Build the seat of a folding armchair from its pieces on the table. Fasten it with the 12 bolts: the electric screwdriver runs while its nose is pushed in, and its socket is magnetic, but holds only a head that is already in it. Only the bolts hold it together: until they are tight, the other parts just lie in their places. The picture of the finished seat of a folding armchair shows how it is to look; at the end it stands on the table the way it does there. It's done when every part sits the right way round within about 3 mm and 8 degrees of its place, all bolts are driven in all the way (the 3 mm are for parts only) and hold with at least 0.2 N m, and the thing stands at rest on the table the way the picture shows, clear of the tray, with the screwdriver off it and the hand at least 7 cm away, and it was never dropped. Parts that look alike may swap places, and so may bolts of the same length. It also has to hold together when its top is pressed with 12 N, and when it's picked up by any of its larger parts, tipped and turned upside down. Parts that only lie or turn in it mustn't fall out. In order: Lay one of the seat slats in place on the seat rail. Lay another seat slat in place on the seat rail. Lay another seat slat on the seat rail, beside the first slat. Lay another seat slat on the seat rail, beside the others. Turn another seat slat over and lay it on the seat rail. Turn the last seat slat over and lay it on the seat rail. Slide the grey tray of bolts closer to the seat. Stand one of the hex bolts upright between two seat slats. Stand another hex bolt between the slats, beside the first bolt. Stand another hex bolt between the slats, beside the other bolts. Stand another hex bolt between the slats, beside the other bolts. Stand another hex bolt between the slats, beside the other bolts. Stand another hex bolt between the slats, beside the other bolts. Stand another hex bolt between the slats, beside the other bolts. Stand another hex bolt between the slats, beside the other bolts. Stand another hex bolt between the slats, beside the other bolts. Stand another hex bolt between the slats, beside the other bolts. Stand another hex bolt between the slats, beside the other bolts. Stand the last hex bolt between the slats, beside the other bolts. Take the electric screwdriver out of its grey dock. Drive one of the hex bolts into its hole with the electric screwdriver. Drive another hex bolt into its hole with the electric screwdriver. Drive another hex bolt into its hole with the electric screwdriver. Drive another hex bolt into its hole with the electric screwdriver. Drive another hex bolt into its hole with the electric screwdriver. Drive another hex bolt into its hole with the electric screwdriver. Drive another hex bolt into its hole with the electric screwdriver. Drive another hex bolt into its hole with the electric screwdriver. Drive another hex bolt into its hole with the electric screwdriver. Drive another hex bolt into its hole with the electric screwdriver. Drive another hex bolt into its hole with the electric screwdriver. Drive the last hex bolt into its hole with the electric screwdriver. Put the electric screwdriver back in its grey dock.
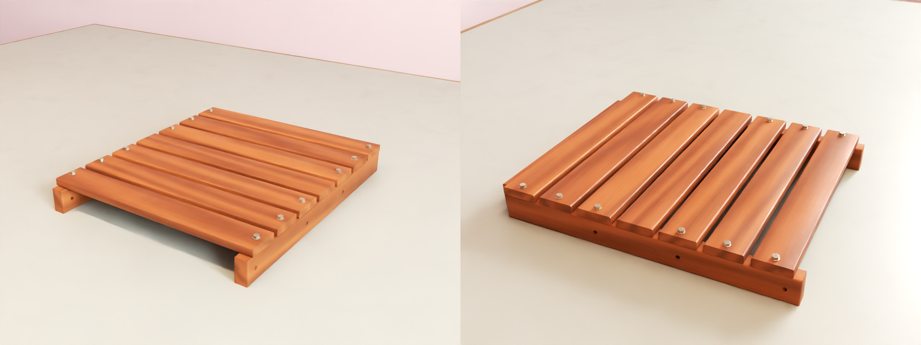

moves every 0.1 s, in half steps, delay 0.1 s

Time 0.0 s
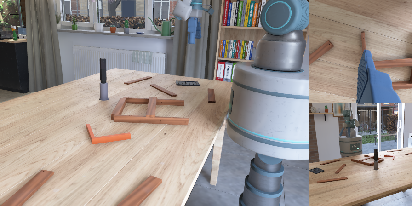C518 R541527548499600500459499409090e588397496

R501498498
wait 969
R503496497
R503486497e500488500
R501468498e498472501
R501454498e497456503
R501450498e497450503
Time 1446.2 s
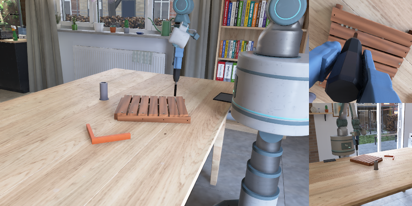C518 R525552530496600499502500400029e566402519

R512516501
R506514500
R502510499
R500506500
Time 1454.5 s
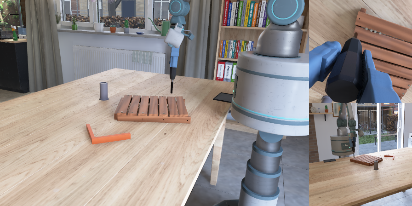C518 R522554547496600500500500400029e565405528

R502498499
R502498499
R502500499
R502502499
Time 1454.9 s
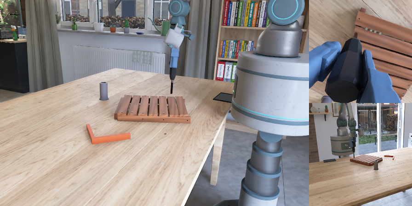C518 R522554547496600500500500400029e564405528

R502504499
R502504499
R502504499
R502506501
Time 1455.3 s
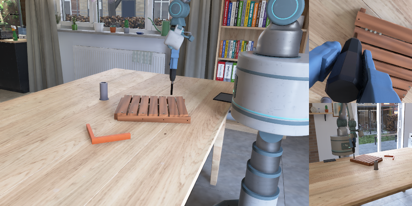C518 R522556547496600500500500400029e563406529

R502506501
R500502500
hold
R502496499
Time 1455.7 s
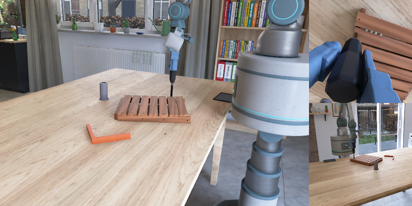C518 R522558547496600500500500400029e562407529

hold
hold
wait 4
R501494498
R501490498
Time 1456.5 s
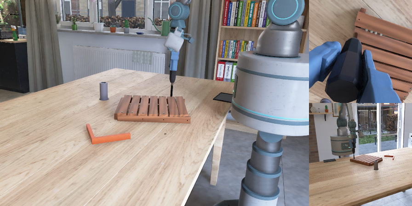C518 R522557547496600500500500400029e562407529

R502484501
R502478499
R503474488
R505474474
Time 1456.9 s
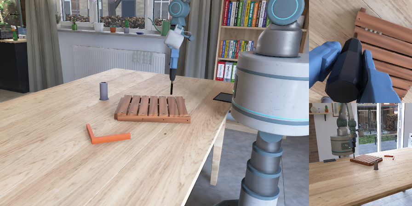C518 R522554546495600500500500400029e564405528

R509476459
R511482445
R514492442
R514500448
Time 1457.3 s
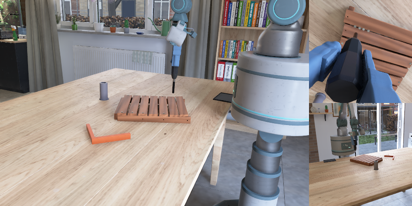C518 R524551536496600500500500400029e567401521

R509502467
R504500485
R504498495
hold
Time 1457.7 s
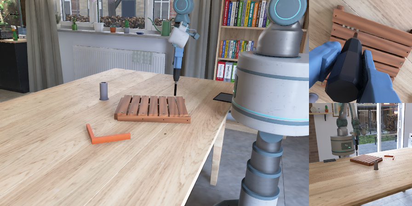C518 R525552531496600500500500400029e567401519

hold
hold
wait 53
R504502499
R510510501499496502500
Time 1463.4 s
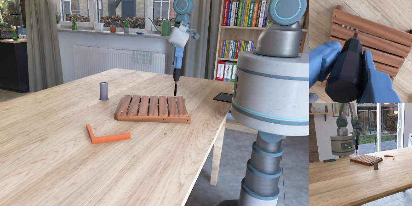C518 R525552531496600500500500400029e566402519

R512514501
R508514500500498500500
R504512499
R502508499
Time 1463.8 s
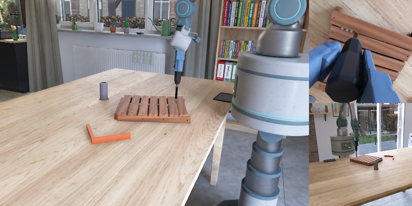C518 R527556531495600499503500400029e564403520

R501504498
hold
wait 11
R504496499
R504498499
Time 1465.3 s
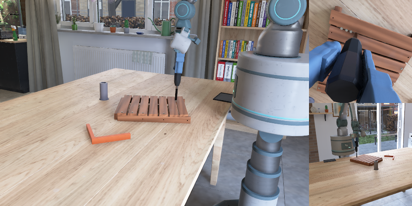C518 R527557531495600500502500400029e563404520

hold
R502500501
hold
R502498501
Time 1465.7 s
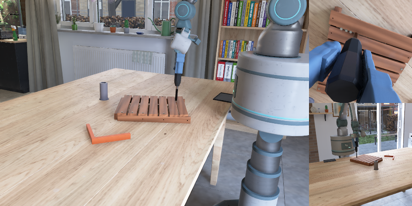C518 R527558531495600500502500400029e562405521

hold
hold
hold
hold
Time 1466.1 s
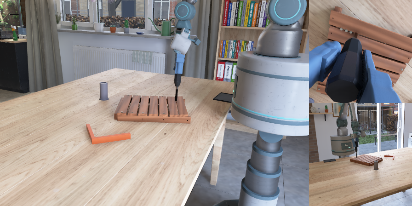C518 R527558531495600500502500400029e562405521

hold
hold
hold
hold
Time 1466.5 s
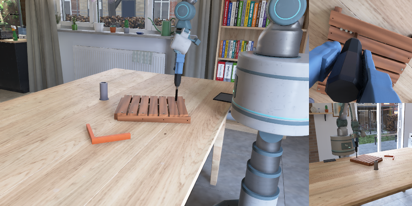C518 R527558531495600500502500400029e562405521

hold
hold
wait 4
R502496499
R502494499
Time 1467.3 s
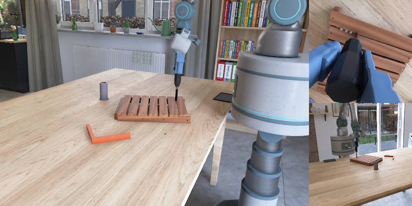C518 R527558531495600500502500400029e562405521

R502488499
R502482499
R502478501
R501476502
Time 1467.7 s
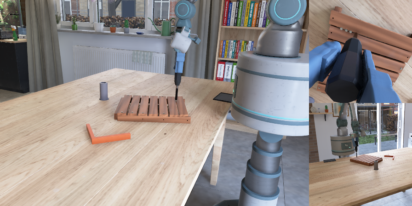C518 R527556531495600500503500400029e565403520

R500474506
R495476517
R487480538
R481488555
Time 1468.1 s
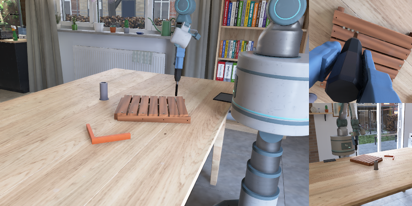C518 R526551534495600499503499400029e568401521

R479498561
R482502551
R491502533
R496498515
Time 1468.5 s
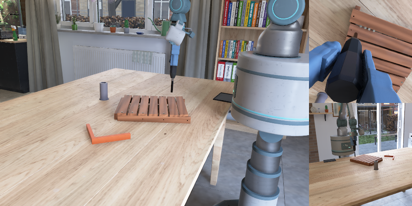C518 R521551545495600499502499400029e566404527

R501498504
hold
hold
hold
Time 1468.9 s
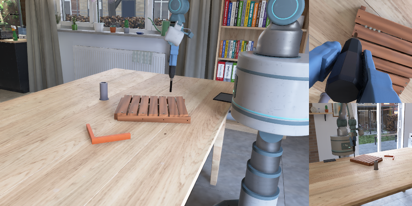C518 R521552547495600499503500400029e566404527

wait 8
R504496499
R506500502
R508504502
R506506502
R504502499
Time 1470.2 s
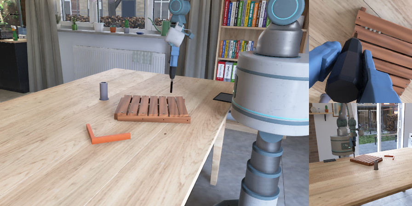C518 R522553547495600499503500400029e565405528

R504500499
hold
R502498501
hold
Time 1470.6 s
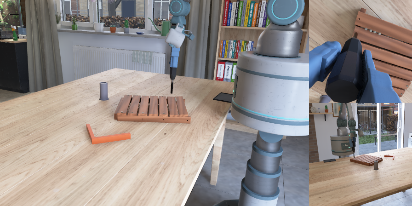C518 R522554547495600499502500400029e565405528

hold
R502498499
hold
R502500499
R502504499
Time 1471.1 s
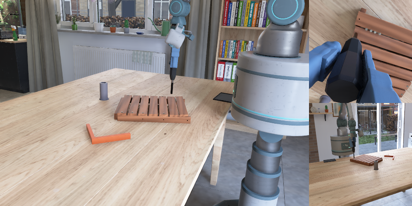C518 R522554547495600499503500400029e564405529

R502506501
R500506500
R501506498
R503506497
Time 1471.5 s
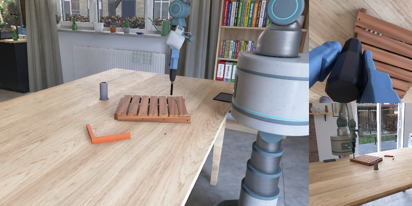C518 R522556547495600499502500400029e563407529

R502504499
hold
hold
hold
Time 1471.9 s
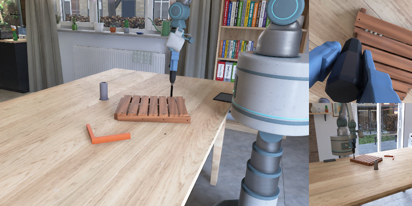C518 R522558547495600499502500400029e562407530

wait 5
R502494499
R502490499
R502484499
R502480499
R502474492
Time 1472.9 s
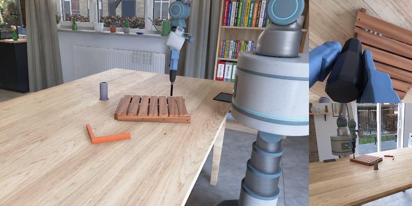C518 R522556547495600500503500400029e564406529

R503472482
R506474464
R510480447
R512488441
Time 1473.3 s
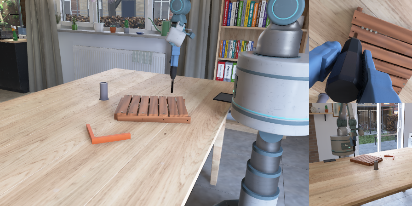C518 R523551542495600500502500400029e567402523

R512498443
R509502459
R506502477
R505500491
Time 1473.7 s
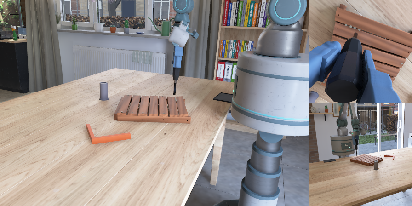C518 R525551531495600500503500400029e567401519

hold
hold
hold
hold
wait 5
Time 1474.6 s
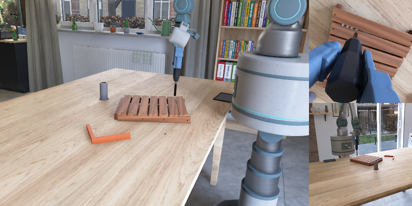C518 R525552531495600499503500400029e567401519

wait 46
R504500499
R510508501500496500500
R514514502500492500500
R512516501
R508514502502498501500
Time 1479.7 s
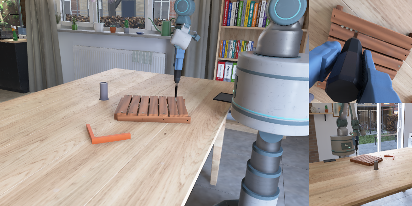C518 R527554531495600499506499400029e565403520

R504510501
R501504498
R501500498
hold
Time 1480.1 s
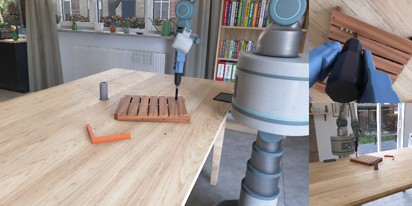C518 R527557531495600500506500400029e563404520

hold
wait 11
R502498499
R502500499
hold
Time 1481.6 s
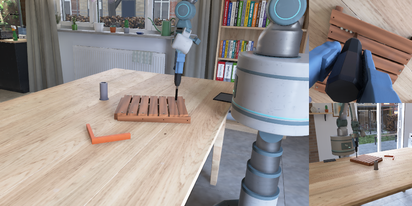C518 R527558531495600500506500400029e562404520

R502498501
hold
hold
hold
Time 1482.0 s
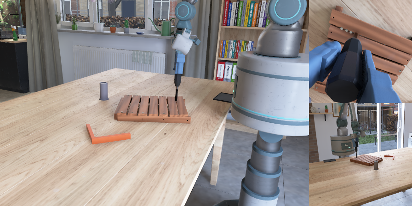C518 R527558531495600500506500400029e562404520

hold
hold
hold
hold
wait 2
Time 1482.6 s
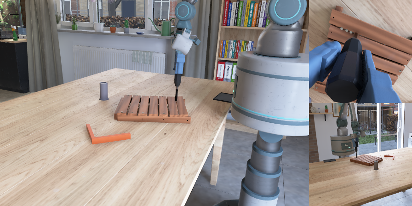C518 R527558531495600500506500400029e562404520

hold
hold
hold
hold
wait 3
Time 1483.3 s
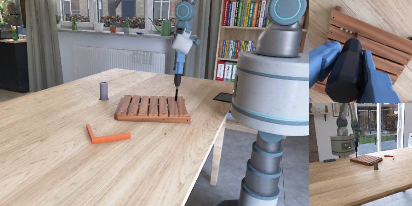C518 R527558531495600500506500400029e562404520

R502492501
R502486499
R502480499
R502478501
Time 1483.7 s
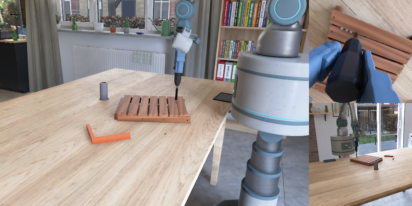C518 R527556531495600500506500400029e564403520

R501476504
R499472510
R493476525
R484482543
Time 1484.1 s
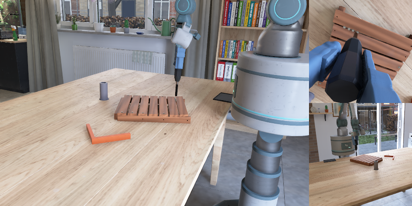C518 R526551533495600500506500400029e568401520

R480490557
R481498561501500498500
R487502548
R492502529
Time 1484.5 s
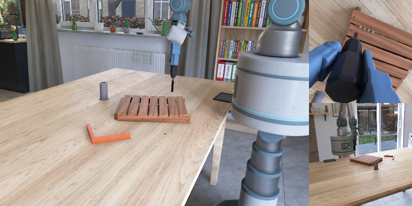C518 R522551545496600499506499400029e566403527

R497498512
hold
hold
hold
hold
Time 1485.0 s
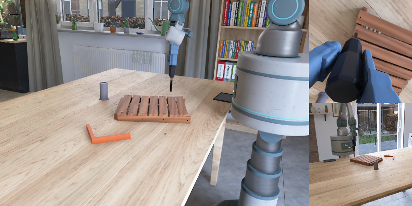C518 R521551547496600500506500400029e566404527

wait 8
R504498499
R506502500
R506506500
R506506500
R504504499
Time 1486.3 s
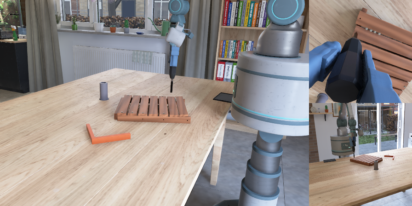C518 R522553547496600500507500400029e565405528

R502500499
hold
hold
R502498499
hold
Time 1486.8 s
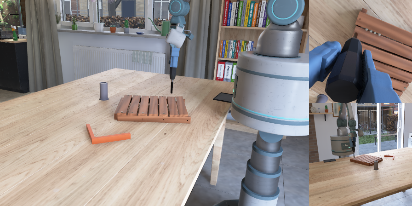C518 R522554547496600500506500400029e565405528

R502498499
R502498499
R502500499
R500502500
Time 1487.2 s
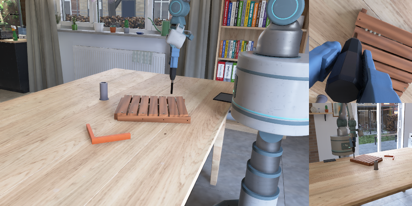C518 R522554547496600500506500400029e564405528

R500506500
R502506501
R502506499
R502506499
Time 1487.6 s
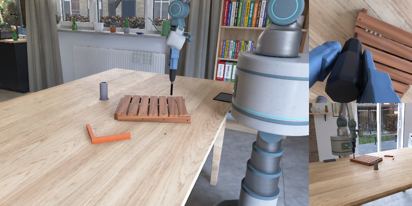C518 R522556547496600500507500400029e563407529

R501504498
hold
hold
hold
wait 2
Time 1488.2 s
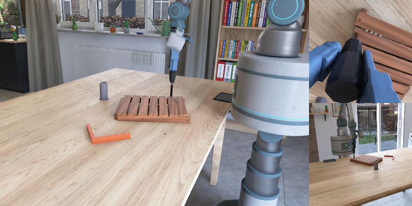C518 R522558547496600500506500400029e562407529

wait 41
R502494499
R502490499
R502482499
R504476495
R504472487
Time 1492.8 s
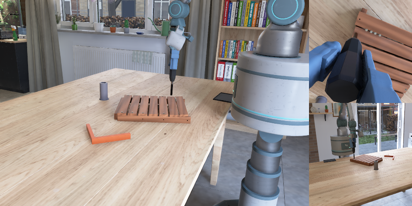C518 R522555547496600500506500400029e564405528

R507474475
R512478458
R513484444
R513492444
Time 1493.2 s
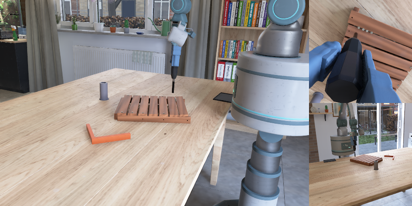C518 R524551538496600500507500400029e567402522

R511500451
R507504469
R504502485
R504498495
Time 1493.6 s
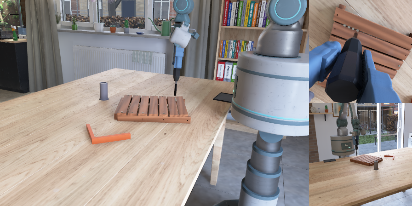C518 R525552531496600500507500400029e567401519

R502496499499500502500
hold
hold
hold
